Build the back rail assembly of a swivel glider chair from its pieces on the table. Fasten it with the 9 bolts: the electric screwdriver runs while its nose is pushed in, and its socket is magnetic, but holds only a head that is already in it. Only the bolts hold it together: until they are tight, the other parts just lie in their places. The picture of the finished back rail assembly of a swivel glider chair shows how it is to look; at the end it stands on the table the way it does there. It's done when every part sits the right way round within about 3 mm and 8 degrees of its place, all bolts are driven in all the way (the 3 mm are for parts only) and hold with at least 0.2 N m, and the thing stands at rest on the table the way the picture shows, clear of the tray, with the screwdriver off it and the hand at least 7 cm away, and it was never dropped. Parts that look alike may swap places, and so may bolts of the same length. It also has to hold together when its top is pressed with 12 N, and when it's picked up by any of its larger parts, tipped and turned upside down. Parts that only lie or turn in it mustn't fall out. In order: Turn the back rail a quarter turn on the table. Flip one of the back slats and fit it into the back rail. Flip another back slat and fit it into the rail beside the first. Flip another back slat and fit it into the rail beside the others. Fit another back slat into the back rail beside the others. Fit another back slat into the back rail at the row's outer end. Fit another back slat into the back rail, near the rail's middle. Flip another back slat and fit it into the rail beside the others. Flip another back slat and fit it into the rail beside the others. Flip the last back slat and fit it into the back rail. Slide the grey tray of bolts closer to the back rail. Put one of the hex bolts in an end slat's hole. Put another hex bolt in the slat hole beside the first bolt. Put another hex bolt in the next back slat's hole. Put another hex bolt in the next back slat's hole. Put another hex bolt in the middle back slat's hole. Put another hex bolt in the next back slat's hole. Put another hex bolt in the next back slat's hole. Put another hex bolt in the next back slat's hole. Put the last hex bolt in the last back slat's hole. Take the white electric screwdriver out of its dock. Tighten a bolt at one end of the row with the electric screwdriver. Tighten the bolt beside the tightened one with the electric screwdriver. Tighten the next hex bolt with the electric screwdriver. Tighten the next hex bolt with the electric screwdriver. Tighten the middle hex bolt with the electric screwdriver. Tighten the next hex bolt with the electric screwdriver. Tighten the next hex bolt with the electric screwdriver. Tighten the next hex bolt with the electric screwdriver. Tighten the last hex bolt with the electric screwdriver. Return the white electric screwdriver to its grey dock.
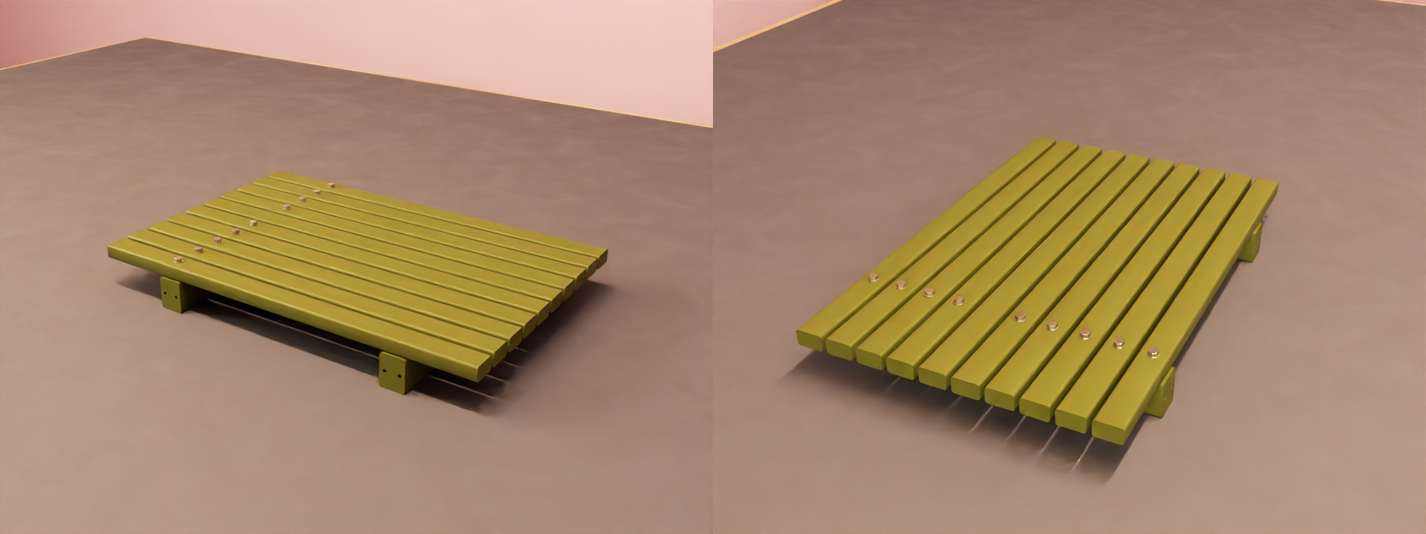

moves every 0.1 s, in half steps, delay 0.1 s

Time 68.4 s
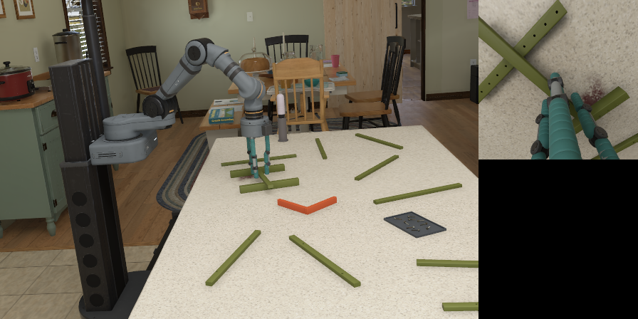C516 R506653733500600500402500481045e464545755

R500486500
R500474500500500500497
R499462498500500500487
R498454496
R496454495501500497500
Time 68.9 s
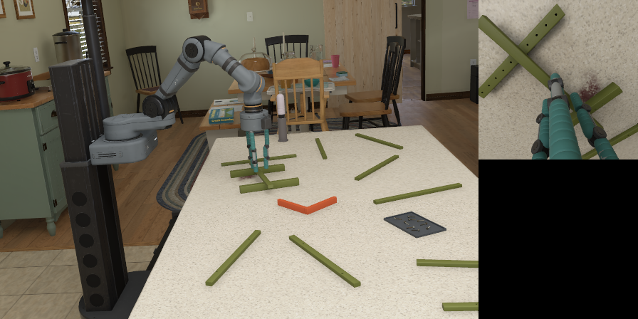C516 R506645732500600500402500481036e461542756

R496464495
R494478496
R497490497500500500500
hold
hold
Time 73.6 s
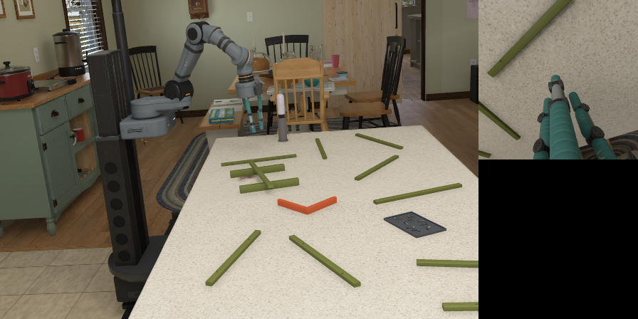C516 R504630823514599503403514481036e449530854

R443452453504502479500
R443470453504502479500
R446494454505502481500
R446522455505500481500
R446546455505500481500
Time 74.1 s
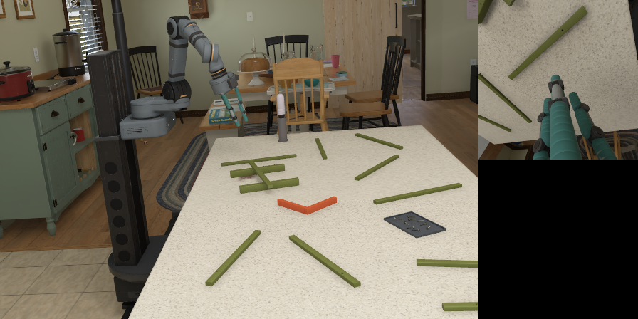C516 R489623811534594505408535484036e434526849

R446558454504502479500
R446560454504502479500
R449556457503500481500
R456548462502500484500
R466538471502500488500
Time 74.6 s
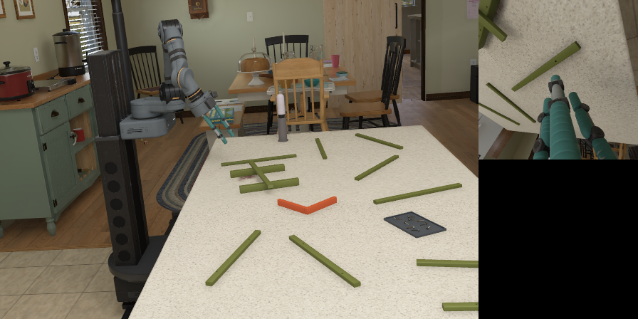C516 R474638799552585509416552487036e426530827

R474526480499500492500
R486514488498500496500
hold
hold
hold
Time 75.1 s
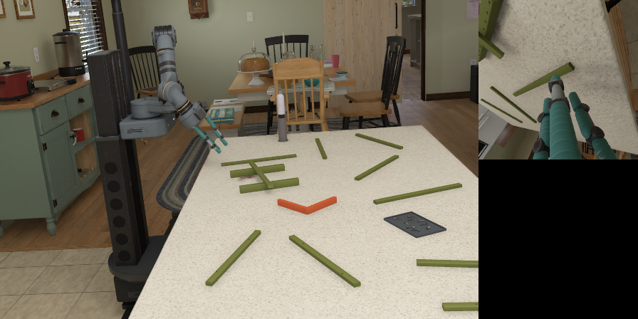C516 R470643795556582509419557487036e424533820

hold
hold
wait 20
R500500500500500500493
R502506499
R504514500
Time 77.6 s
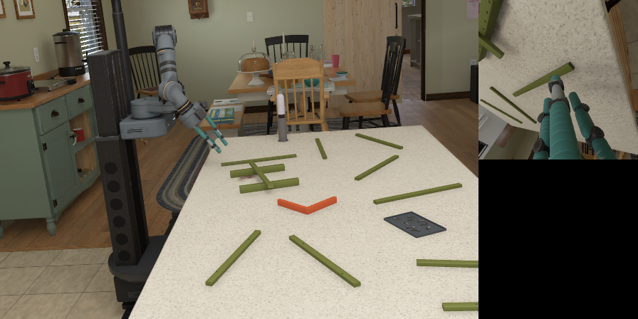C516 R470643795556582509419557487029e424533820

R508524499
R513532499
R514538498500502500500
R513538499
R509534501
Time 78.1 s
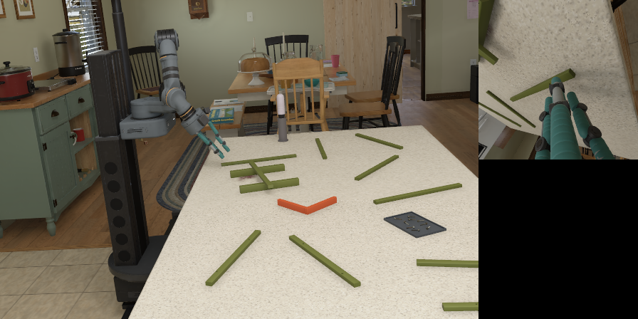C516 R473651795556582509419557487029e427539814

R504526500500500500500
R503516501
R500508500
hold
hold
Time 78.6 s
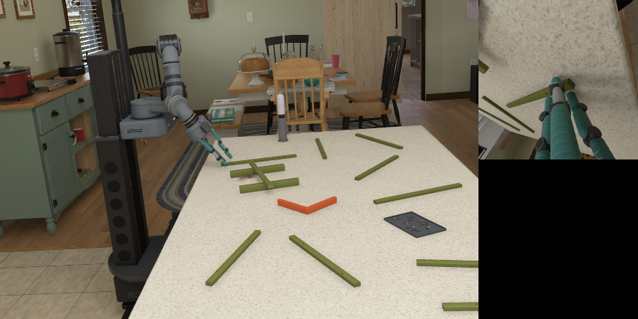C516 R474656795556582509419557488029e428542812

hold
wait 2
R499504498
R499508498
R500510500
R501510502
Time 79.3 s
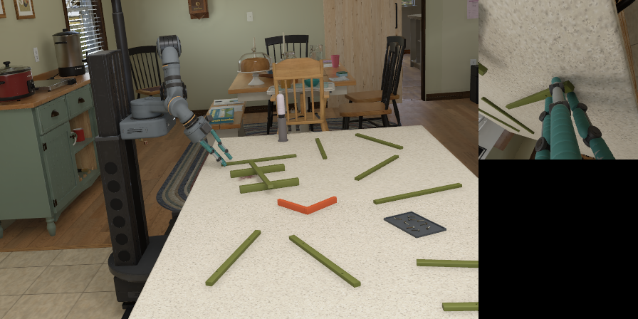C516 R474657795557582509419557488029e428543811

R500500500
hold
hold
hold
R501500502
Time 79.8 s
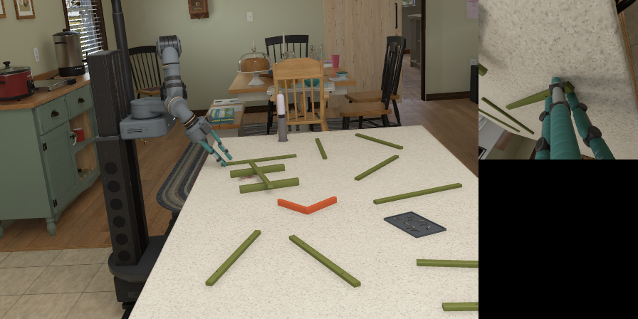C516 R474657795556582509419557488029e428543811

hold
R501500502500500500496
R500502500
R498504501500500500473
R497504499
R498504501
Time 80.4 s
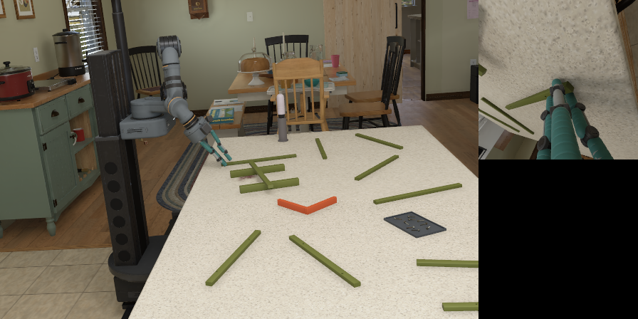C516 R474658795557582509419557488022e428543811

hold
hold
hold
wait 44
R500500500
R503490501500500500500
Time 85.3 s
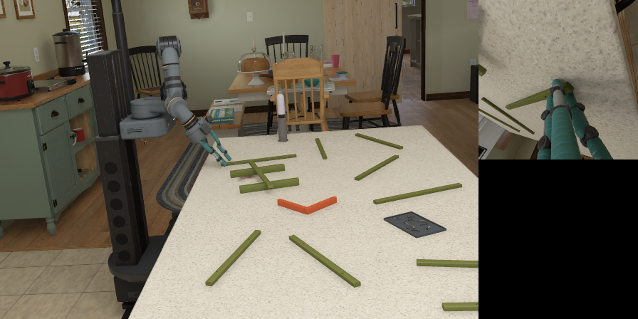C516 R474658795557582509419557488021e428543811

R507472501501500497500
R514446503502500495500
R519426503501500493500
R523412503501500491500
R526402504502498490500
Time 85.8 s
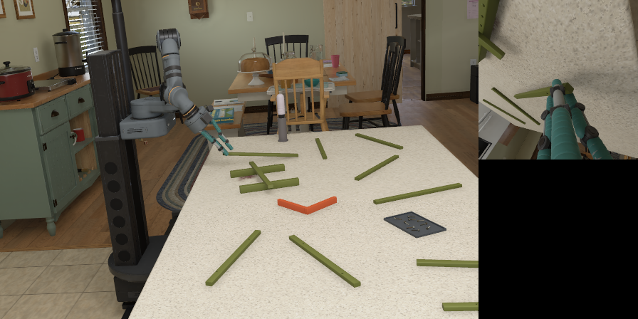C516 R478642795560580509421560488021e427534821

R526400504504500490500
R526404504506502489500
R527414506512506488500
R527426506521512489500
R525442509533518490500
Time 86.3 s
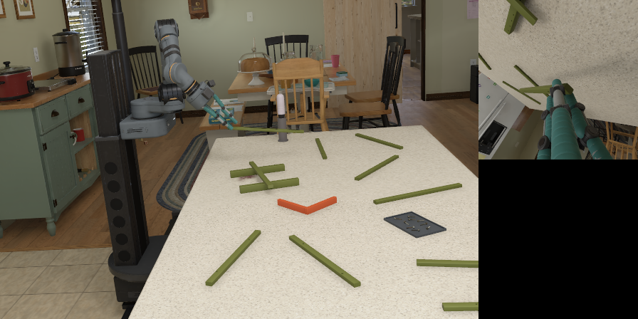C516 R484617797566574512426567498021e425527833

R525456513542524491500
R526464515546526491500
R524468516550526494500
R524472516550524496500
R524474516551524498500
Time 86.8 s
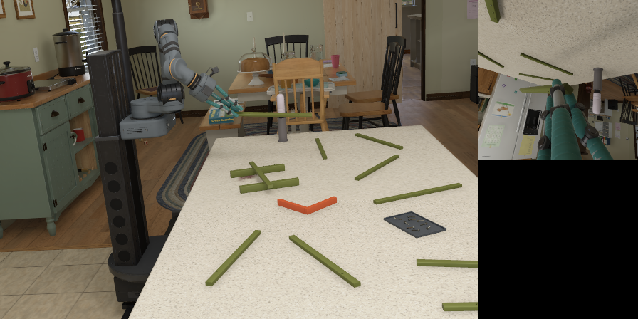C516 R491607801574562525434561544021e425528830

R524472516552522500500
R521470515553520501500
R521472515552518504500
R522474517553516506500
R523476518553514506500
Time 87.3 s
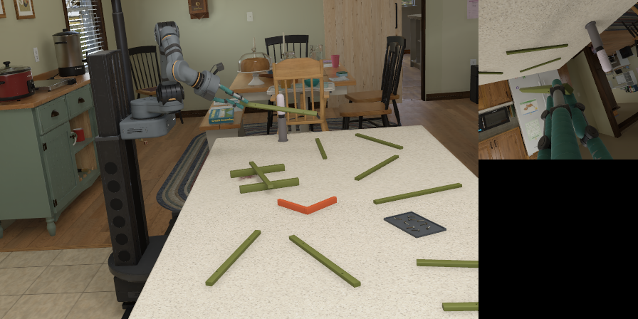C516 R497600805578550539444527578021e427530824

R523478518553514508500
R521484519554512510500
R522492521553510512500
R521498519554510514500
R521502519553508517500
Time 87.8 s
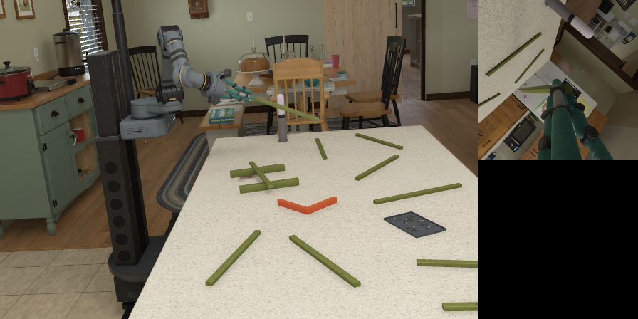C516 R504597811577536552453477585021e431535817

R524504520552506519500
R524506520549506523500
R524506520547504528500
R522502521544504531500
R520500522543504534500
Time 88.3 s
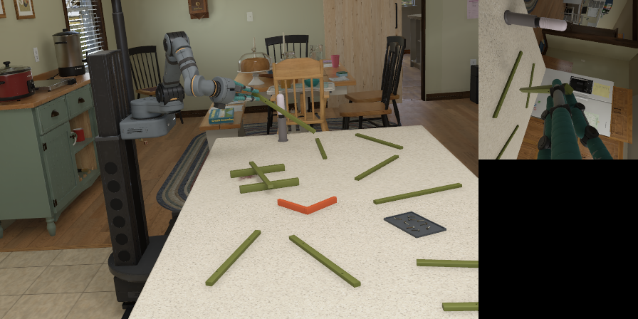C516 R510598816572528563469431566021e437541812

R520502522542504537500
R522502521541504539500
R521502519538504538500
R517504519535504537500
R511510511532504534500
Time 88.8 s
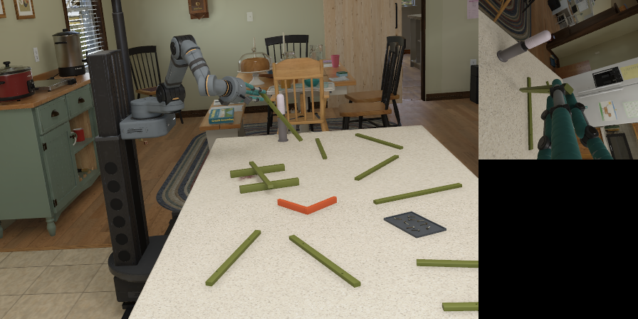C516 R515599822563528572502407535021e444544811

R497520493525502528500
R479532472516502522500
R464544450504502514500
R453554440494502511500
R447564438485500515500
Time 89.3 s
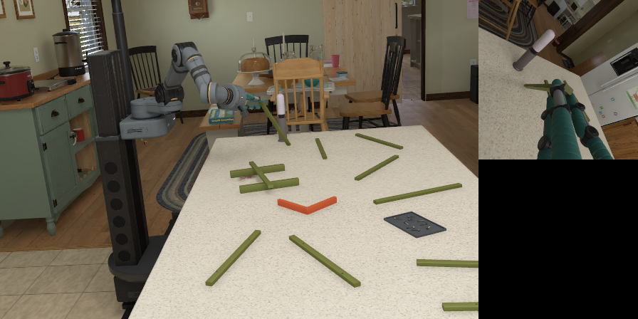C516 R509608813559532574520405525021e443552802

R447570436476500521500
R447574438466500527500
R447576438459500531500
R452576442456500534500
R457574444453500537500
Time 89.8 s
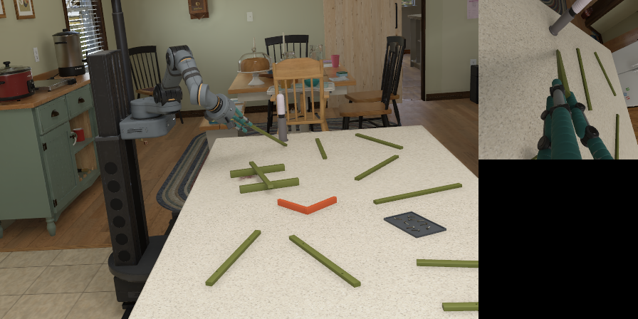C516 R495629796548565560541424550022e439552800

R464570450452500540500
R469566459451500538500
R475564467451500538500
R479560476453500537500
R483556481455498537500
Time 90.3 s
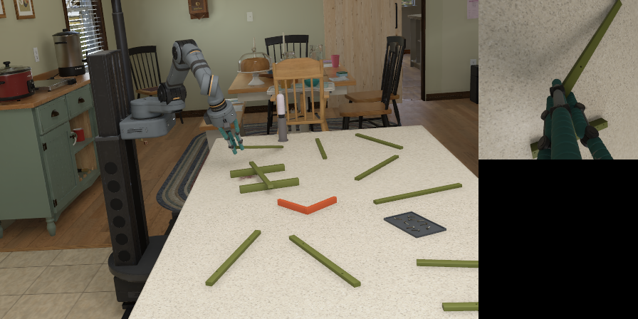C516 R486647786520595525560468573021e447547812

R487550484459498532500
R493542488470500526500
R495534493479500518500
R497524497489500509500
R498516501495500504500
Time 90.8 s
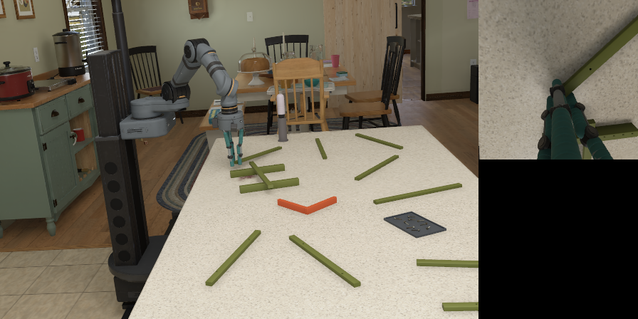C516 R484657782501600501563499578021e456549821

R500510500
R500506500
hold
hold
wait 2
R501502502498500501514
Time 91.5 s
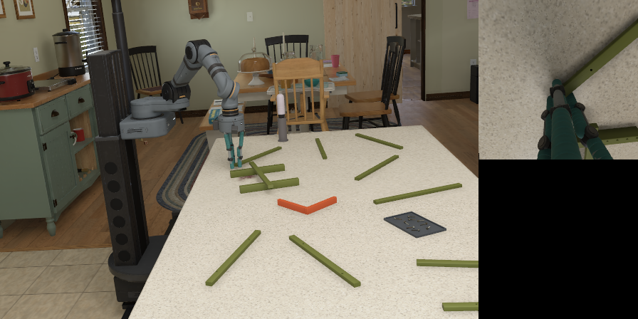C516 R484659782500600501563500578021e456550821

R501502502498500501513
hold
hold
hold
hold
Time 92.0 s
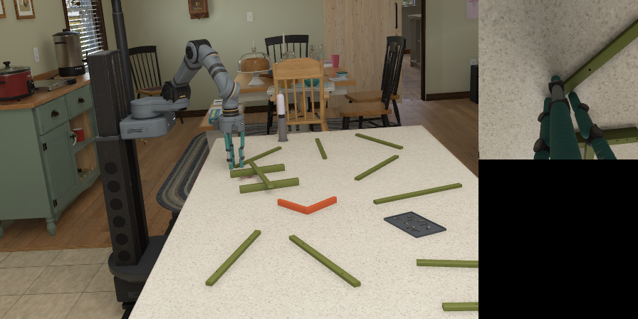C516 R484659783500600500563500578034e457550821

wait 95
R500498500500500500512
R500494500
R499486498
R500474500500494500500
R502464504502486499500
R505464511502476499500
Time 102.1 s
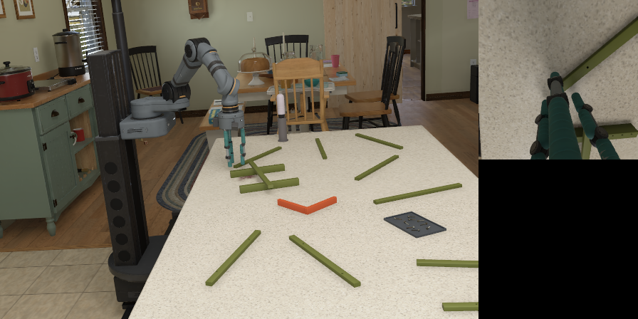C516 R484653783500600500559500581046e455547823

R506472515502464499500
R508482518500454500500
R510492519500448500500
R511498521500446500500
R513498521500446500500
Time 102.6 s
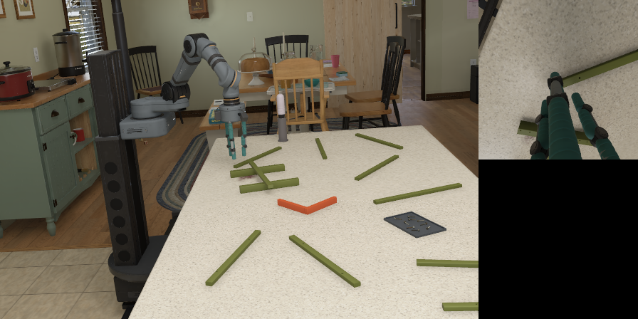C516 R487649788500600500519500598046e455543826

R513498521500444500500
R511498521500444500500
R511500521500446500500
R513500521502446499500
R513498521502444499500
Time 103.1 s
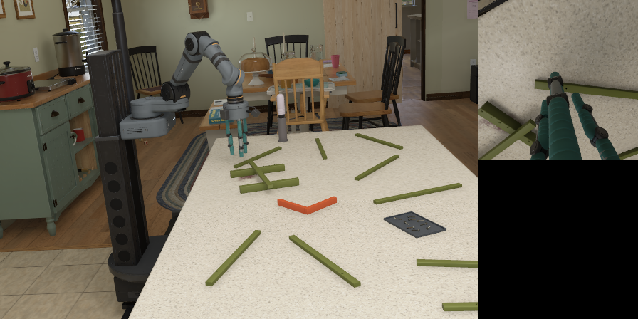C516 R490649794500600500467500594046e456542829

R511498521500444500500
R511498521500446500500
R511500521500446500500
R511500521500444500500
R511498521500444500500
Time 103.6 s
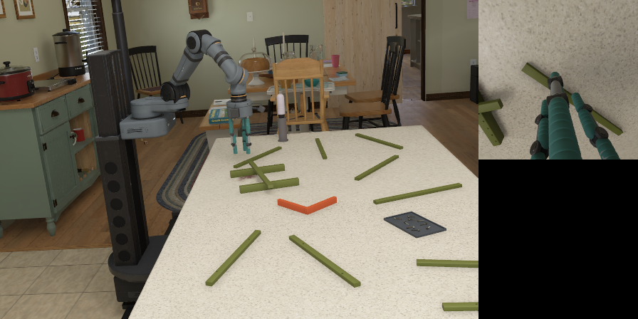C516 R493648799499600500423500564046e458541832

R511498521500444500500
R513498521502446499500
R512498523502446499500
R511498521500444500500
R509498522500444500500
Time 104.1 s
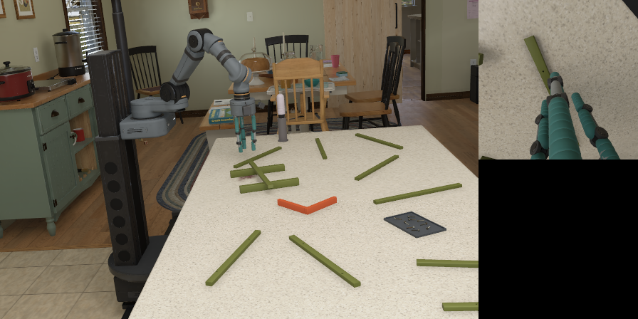C516 R497648805499600500401499516046e459540835

R511498521500446500500
R511498521500446500500
R511498521500444500500
R509496522502444499500
R509496520502446499500
